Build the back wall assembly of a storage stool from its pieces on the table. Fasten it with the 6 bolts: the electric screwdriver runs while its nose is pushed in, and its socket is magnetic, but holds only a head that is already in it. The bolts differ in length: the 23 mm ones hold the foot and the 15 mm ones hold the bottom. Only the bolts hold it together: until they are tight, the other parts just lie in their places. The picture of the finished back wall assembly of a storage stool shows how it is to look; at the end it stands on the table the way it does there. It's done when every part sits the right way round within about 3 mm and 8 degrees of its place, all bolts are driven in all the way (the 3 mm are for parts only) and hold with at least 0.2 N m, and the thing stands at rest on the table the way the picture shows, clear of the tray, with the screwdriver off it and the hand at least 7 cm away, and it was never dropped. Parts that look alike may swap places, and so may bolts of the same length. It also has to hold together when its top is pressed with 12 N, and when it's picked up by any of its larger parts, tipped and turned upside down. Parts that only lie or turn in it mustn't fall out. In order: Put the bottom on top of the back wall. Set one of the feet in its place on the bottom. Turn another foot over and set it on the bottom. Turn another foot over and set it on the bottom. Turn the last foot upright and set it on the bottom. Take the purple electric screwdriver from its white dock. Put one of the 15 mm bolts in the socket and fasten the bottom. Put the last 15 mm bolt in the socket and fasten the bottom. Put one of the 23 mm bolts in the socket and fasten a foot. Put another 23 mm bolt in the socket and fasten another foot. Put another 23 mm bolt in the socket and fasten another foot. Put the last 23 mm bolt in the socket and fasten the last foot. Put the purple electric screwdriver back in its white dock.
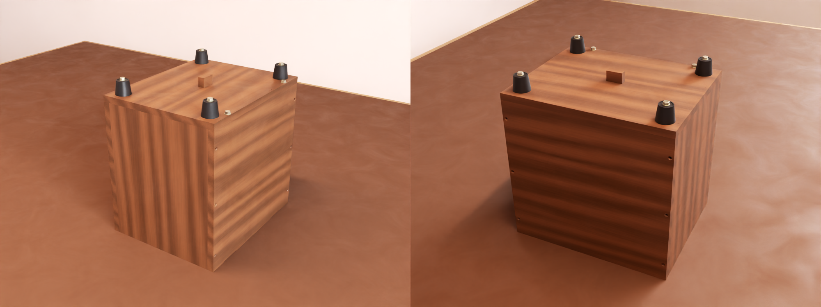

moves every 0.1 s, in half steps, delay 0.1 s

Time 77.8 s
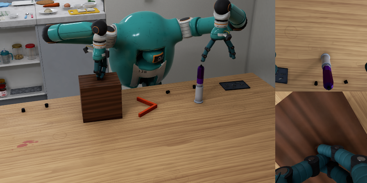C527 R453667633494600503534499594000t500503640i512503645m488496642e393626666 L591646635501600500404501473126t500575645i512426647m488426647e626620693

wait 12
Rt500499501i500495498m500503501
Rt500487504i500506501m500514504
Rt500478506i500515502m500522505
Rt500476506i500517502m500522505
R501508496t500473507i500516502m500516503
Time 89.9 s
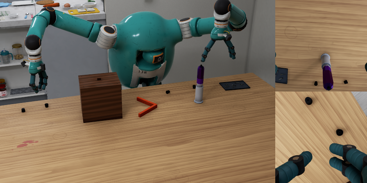C527 R375686637499600501534500594024t500478646i512520647m488520647e380615710 L591646635501600500404500473126t500575645i512426647m488426647e625621693

R417560501500500500500
R425560502
R441556504498500500500
R457550504
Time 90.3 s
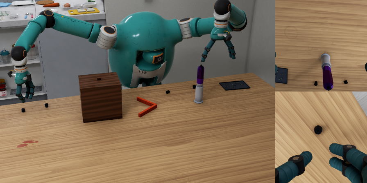C527 R357700638500600501534500594024t500478646i512520647m488520647e380618706 L591646635501600500404501473126t500575645i512426647m488426647e625621693

R473538502
R486526500
R496516499
R500508500
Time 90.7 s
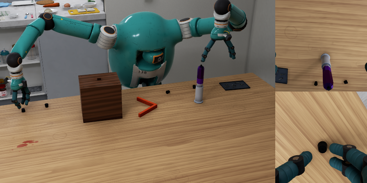C527 R352707638500600500534500594024t500478646i512520647m488520647e379620702 L591646635501600500404501473126t500575645i512426647m488426647e625621693

hold
hold
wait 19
R500504500
R500512500
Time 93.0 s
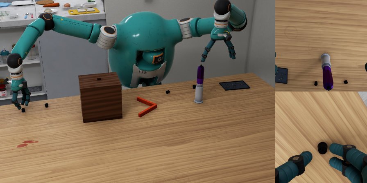C527 R352708638500600500534501594024t500478646i512520647m488520647e379620701 L591646635501600500404501473126t500575645i512426647m488426647e625621692

R500518500
R498524500t500502500i500499500m500498500
R498522500t500506500i500495500m500494500
R500516500
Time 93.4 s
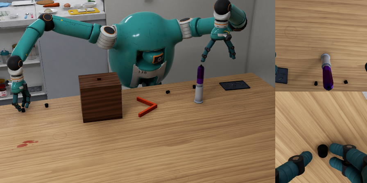C527 R352712638500600500533500594023t500479646i512520647m488519647e380621699 L591646635501600500404501473126t500575645i512426647m488426647e625621692

R500508500t500506500i500495500m500494500
Rt500506500i500495500m500494500
Rt500506500i500495500m500494500
Rt500506500i500495500m500494500
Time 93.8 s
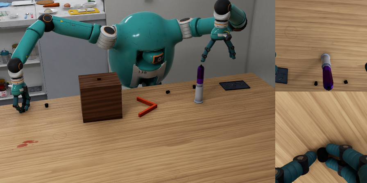C527 R352714638500600500534501594011t500485646i512515647m488513647e380621699 L591646635501600500404501473126t500575645i512426647m488426647e625621692

Rt500501499i500494500m500499499
Rt500505498i500498499m500496498
Rt500507496i500496498m500495497
Rt500508497i500497498m500495498
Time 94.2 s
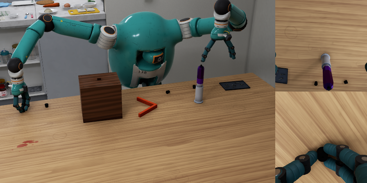C527 R352714638500600500534501594007t500487646i512512648m488511647e380621699 L591646635501600500404501473126t500575645i512426647m488426647e625621692

hold
Rt500506498
Ri500496498
hold
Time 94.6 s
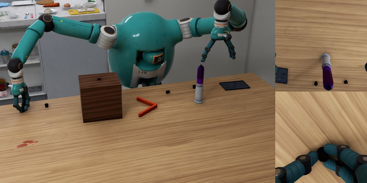C527 R352714638500600500534501594006t500488646i512512647m488510647e380621699 L591646635501600500404501473126t500575645i512426647m488426647e625621692

hold
hold
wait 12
R500498500
R500496500
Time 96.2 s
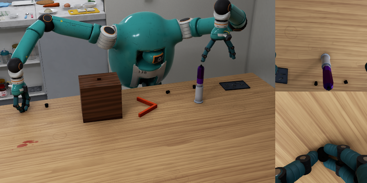C527 R352714638500600500534501594006t500488646i512512646m488510647e380621699 L591646635501600500404501473126t500575645i512426647m488426647e625621692

R502486500
R506474499e496500514
R515458496
R527442492
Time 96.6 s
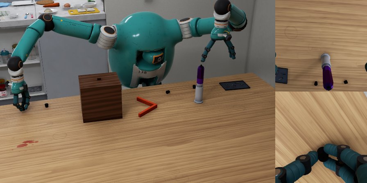C527 R353711638500600500534500594006t500488646i512512646m488510647e379621701 L591646635501600500404501473126t500575645i512426647m488426647e625621693

R542432488
R559424482
R569426479502500498500
R578432476e500498502
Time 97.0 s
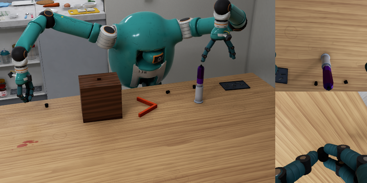C527 R362696635499600499534501594006t500488646i512512646m488510647e380618705 L591646635501600500404501473126t500575645i512426647m488426647e625621693

R584440475
R586444474
R586448474
R586450474
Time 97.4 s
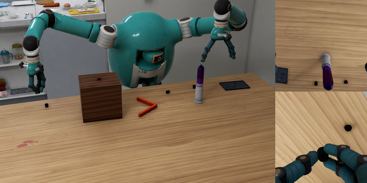C527 R380682630500600500534500594006t500488646i512512646m488510647e380617704 L591646635501600500404501473126t500575645i512426647m488426647e625621693

R588452474
R591454472
R593458470
R595462471
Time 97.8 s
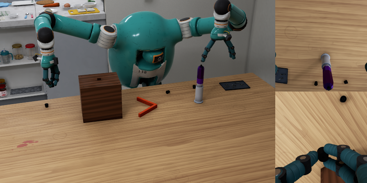C527 R399671624500600500534500594006t500488646i512512646m488510647e381618696 L591646635501600500404501473126t500575645i512426647m488426647e625621693

R595468473
R594470475
R586476476
R576488476
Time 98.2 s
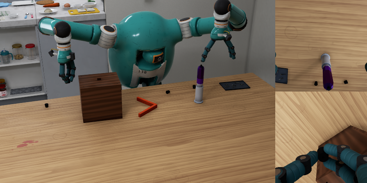C527 R420664618500600500534500594006t500488646i512512646m488510647e385621682 L591646635501600500404501473126t500575645i512426647m488426647e625621693

R561500480
R542510486
R523516493
R510518499m500496499
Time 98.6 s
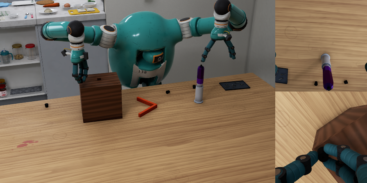C527 R433663614500600501533499594006t500488646i512512646m488510647e390624671 L591646635501600500404501473126t500575645i512426647m488426647e626621693

R504514501
R500508500
R500504500
hold
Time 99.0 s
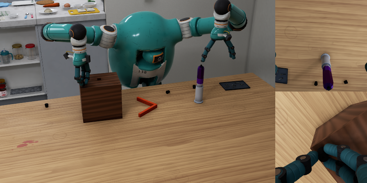C527 R435666613500600501534499594006t500488646i512512646m488511647e390625670 L591646635501600500404501473126t500575645i512426647m488426647e626621693

hold
hold
Rm500495498
hold
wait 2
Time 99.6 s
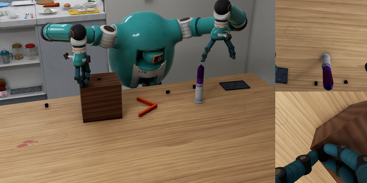C527 R435666614500600501533499594006t500488646i512512646m488510647e390625670 L591646635501600500404501473126t500575645i512426647m488426647e626621693

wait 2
R502502500
hold
R502506500
R502508502
R502508502
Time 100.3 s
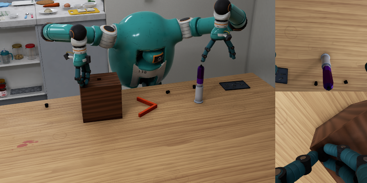C527 R435667614500600501533499594006t500488646i512512646m488510647e390625670 L591646635501600500404501473126t500575645i512426647m488426647e626621693

R500506500t500504499m500497499
Rt500501500i500499500m500499500
Rt500499500i500501500m500501500
Rt500498500i500503500m500502500
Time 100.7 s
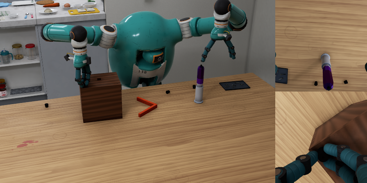C527 R435668614500600501534499594008t500487646i512513647m488511647e390625671 L591646635501600500404501473126t500575645i512426647m488426647e626621693

Rt500497500i500504500m500504500
Rt500496500i500505500m500505500
Rt500492499i500507500m500509499
Rt500494499i500504500m500506499
Rm500504500
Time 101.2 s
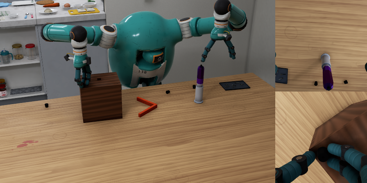C527 R435668614500600501533499594019t500481646i512519647m488517647e390625671 L591646635501600500404501473126t500575645i512426647m488426647e626621693

hold
R500498500
R500490500
R500480500
R498470500
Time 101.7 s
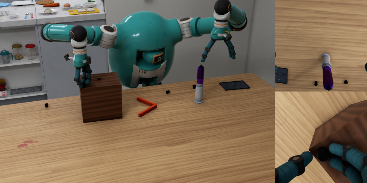C527 R435667614500600501533499594024t500479645i512520647m488520647e390625670 L591646635501600500404501473126t500575645i512426647m488426647e626621693

R498466500
R500478500
R500492500
R500498500
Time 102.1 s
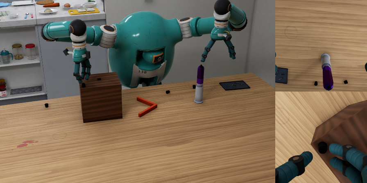C527 R435661614500600501533499594024t500479645i512520647m488520647e391624669 L591646635501600500404501473126t500575645i512426647m488426647e626621693

hold
hold
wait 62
R504496501500496500500 L504500503
R508490503500488500500 L511502508
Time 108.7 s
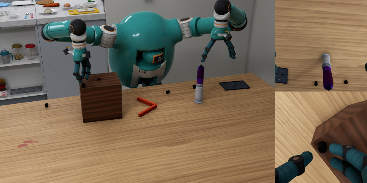C527 R435661614500600501533499594024t500479645i512520647m488520647e391624669 L591646635501600500404501473126t500575645i512426647m488426647e626621693

R519484511500476500500 L526506516e520490529
R533480521500464500500e507492495 L541510528e530480549
R552480533500452500500 L557514540e539478566
R571484544500442500500 L572520548e544490577
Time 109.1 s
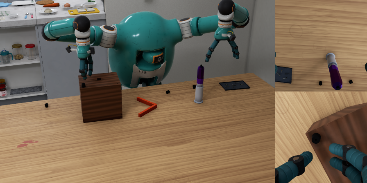C527 R441657617500600500512500599024t500479645i512520647m488520647e392624668 L598648640501600500404501473126t500575645i512426647m488426647e630619699

R582496550500436500500 L581524554
R586508552500436500500 L583526556
R587512555500438498500 L578518551
R587516555500438498500 L569516544
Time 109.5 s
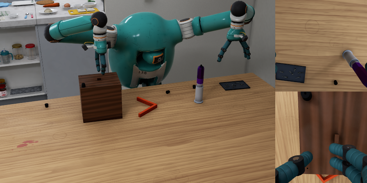C527 R459657628500600500465500594024t500479645i512520647m488520647e396624663 L615653652501600500404500473126t500575645i512426647m488426647e639619715

R590518553500436498500e545502454 L550512531
R592520553502436500500 L530508518
R589524555502436500500 L515506508
R587526557502438498500e570512449
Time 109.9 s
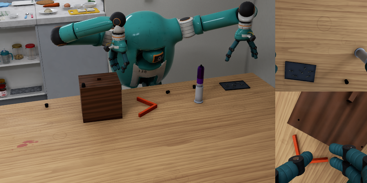C527 R479661640500600500425500567024t500479645i512520647m488520647e406625653 L625655658501600500404501473126t500575645i512426647m488426647e643619726

R587524555500438498500
R586526552500436500500
R586528552500436500500
R588528553500438498500e598514465
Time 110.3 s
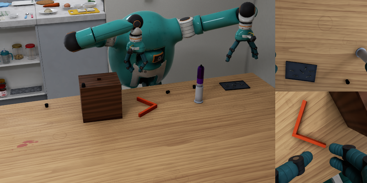C527 R498667652499600500403499524024t500479645i512520647m488520647e424628641 L625655658501600500404501473126t500575645i512426647m488426647e643619726

R587530555500438498500
R587534555500436498500
R587536555502436498500e605506488
R588536553500438500500e601494498 Le500506498
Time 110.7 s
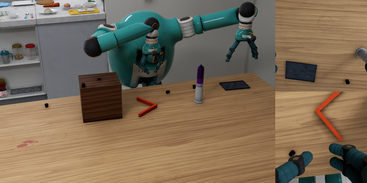C527 R517674664500600500403500475024t500479645i512520647m488520647e447632634 L625655658501600500404501473126t500575645i512426647m488426647e643619726

R588534553500438500500
R589532555500438498500
R585542554502438498500
R585536554500436498500
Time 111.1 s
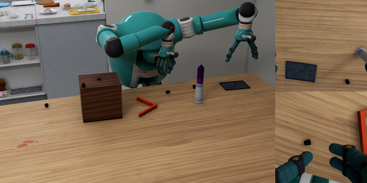C527 R537682675499600501425500434024t500479645i512520647m488520647e471634635 L625655658501600500404501473126t500575645i512426647m488426647e643620726

R585538554500436498500
R586540552500436498500
R582542550500438498500
R580542549500438498500
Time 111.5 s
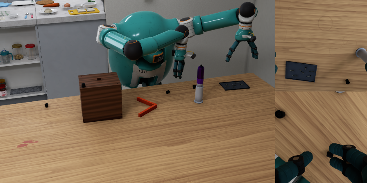C527 R555691687499600501465500406024t500479645i512520647m488520647e493639642 L625655658501600500404501473126t500575645i512426647m488426647e643620726

R576544547500436498500
R573546544500436498500
R564546537500442498500
R552544529500448498500
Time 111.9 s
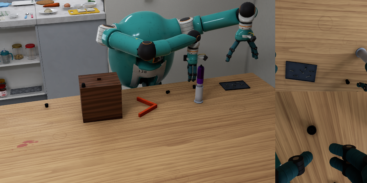C527 R572701697498600501512501401024t500479645i512520647m488520647e509644653 L625655658501600500404501473126t500575645i512426647m488426647e643620726

R535536521500458498500
R520526513500472498500
R509516505500484498500
R502508500
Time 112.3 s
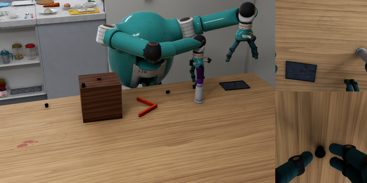C527 R579708701499600501539501408024t500479645i512520647m488520647e516648661 L625655658501600500404501473126t500575645i512426647m488426647e643620726

hold
hold
R500500500
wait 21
R498506502
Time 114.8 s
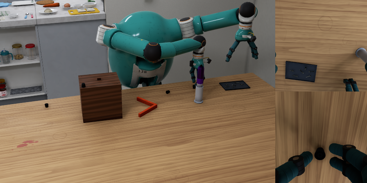C527 R579708701499600501540501408024t500479645i512520647m488520647e516648661 L625655658501600500404501473126t500575645i512426647m488426647e643620726

R498512502
R498520502498498498500
R497524504t500502500i500498500m500497500
R498520502t500505500i500495500m500494500
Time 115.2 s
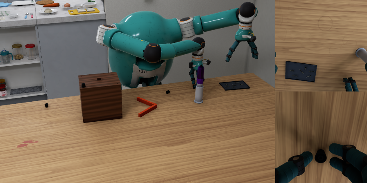C527 R578712701500600500541500409024t500479645i512520647m488520647e516650661 L625655658501600500404501473126t500575645i512426647m488426647e643620726

R500512500
R500506500t500505500i500495500m500494500
Rt500501500i500499500m500499500
Rt500503499i500497499m500496499
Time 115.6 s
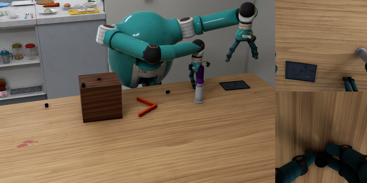C527 R578714702500600500541500409013t500484645i512515647m488515647e516651661 L625655658501600500404501473126t500575645i512426647m488426647e643620726

Rt500504498i500497499m500496498
Rt500505498i500496499m500495498
hold
hold
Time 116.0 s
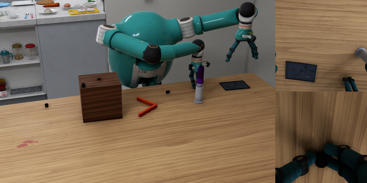C527 R578714702500600500541500409010t500485645i512512646m488514647e516651661 L625655658501600500404501473126t500575645i512426647m488426647e643620726

Rt500503499
hold
Rm500495498
hold
R500500500500500498500
R496498499500500488500i500501500m500496499
R494496499501500476500t500502500
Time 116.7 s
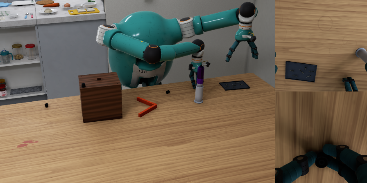C527 R578714702501600500541499409009t500485645i512510645m488514647e516651660 L625655658501600500404501473126t500575645i512426647m488426647e643620726

R490496499502500460500
R486498498503500450500
R484498500504500444500
R484500500502500444500
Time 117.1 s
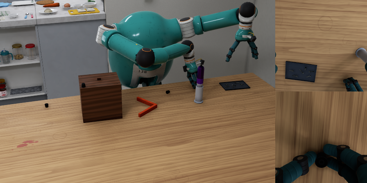C527 R577713701528596500539489409010t500485645i512511646m488514647e505654651 L625655658501600500404501473126t500575645i512426647m488426647e643620726

R486502500503500450500
R488504500502500460500
R490504501501500476500
R492504499m500497499
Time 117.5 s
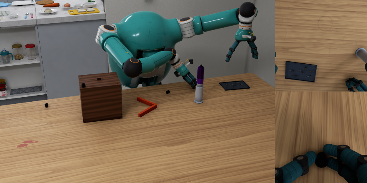C527 R574713701563578501532476408010t500485645i512511646m488514647e489665643 L625655658501600500404501473126t500575645i512426647m488426647e643620726

R494504499t500501500m500499500
R494504499t500499500i500501500m500501500
Rt500497500i500503500m500502500
Rt500495500i500504500m500503499
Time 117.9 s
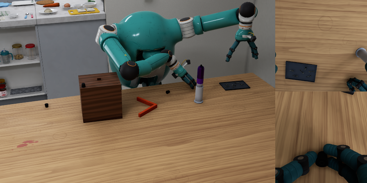C527 R573714701564577502531476408010t500486645i512511646m488515647e488666643 L625655658501600500404501473126t500575645i512426647m488426647e643620726

Rt500494500i500505500m500504499
R498502500t500492501i500505501m500504500
R498498500500500502500t500492502i500504501m500503500
R500496498499500506500t500492502i500503501
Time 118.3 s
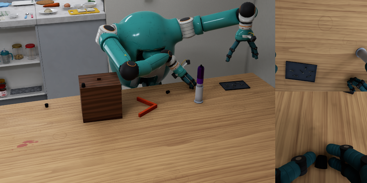C527 R573714701564577502531476408017t500483644i512516646m488519646e487666643 L625655658501600500404501473126t500575645i512426647m488426647e643620726

R504492499499500522500t500493502
R508490499498500540500i500502500
R512486500497500552500t500499500
R512486500498500558500t500503499
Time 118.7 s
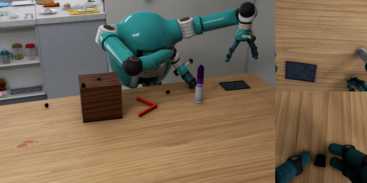C527 R573712701551586501535481408027t500475646i512519647m488520647e494658644 L625655658501600500404501473126t500575645i512426647m488426647e643620726

R512486502498500560500t500504499
R510486503498500556500
R508490503498500540500
R504494503499500522500
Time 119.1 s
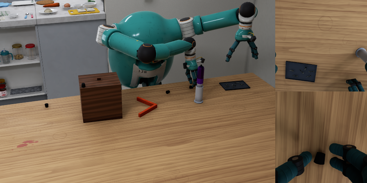C527 R575710701510599500540496408025t500478645i512520646m488520647e510647655 L625655658501600500404501473126t500575645i512426647m488426647e643620726

hold
hold
R500500500500500500500
hold
